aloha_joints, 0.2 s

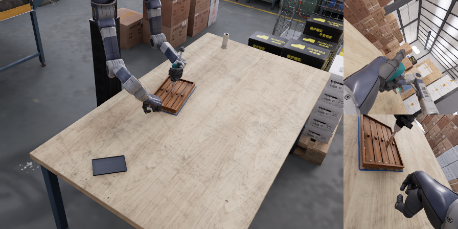R joints 32 40 1 61 37 -101 -87, 519 -358 63, 0 0 -100, 48 88 0, 4, tips 18 33 106, 18 61 108, 6 44 75, -10 40 66, -21 39 60. L joints -18 21 -12 64 122 -45 -20, 478 -177 216, -29 -92 25, -96 27 -10, 0, tips 65 -96 78, 21 -38 82, 5 -30 70, -11 -28 65, -29 -46 75. Torso joints 576. Base. Camera 1277 -1450 1115, -40 68 -62, 83 55 7
[-0.308, 0.358, -0.213, 1.124, 2.136, -0.784, -0.350, 0.00, 0.065, -0.096, 0.078, 0.021, -0.038, 0.082, 0.005, -0.030, 0.070, -0.011, -0.028, 0.065, -0.029, -0.046, 0.075, 0.559, 0.705, 0.022, 1.057, 0.645, -1.770, -1.519, 0.04, 0.018, 0.033, 0.106, 0.018, 0.061, 0.108, 0.006, 0.044, 0.075, -0.010, 0.040, 0.066, -0.021, 0.039, 0.060, 0.576, 0.000, 0.000, 0.000]

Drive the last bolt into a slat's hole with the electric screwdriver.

[-0.308, 0.356, -0.210, 1.121, 2.144, -0.790, -0.351, 0.00, 0.065, -0.095, 0.080, 0.022, -0.039, 0.077, 0.005, -0.031, 0.065, -0.011, -0.029, 0.061, -0.029, -0.047, 0.074, 0.559, 0.705, 0.022, 1.059, 0.646, -1.770, -1.519, 0.04, 0.017, 0.034, 0.106, 0.018, 0.060, 0.108, 0.006, 0.044, 0.075, -0.010, 0.040, 0.066, -0.021, 0.039, 0.060, 0.575, 0.000, 0.000, 0.000]
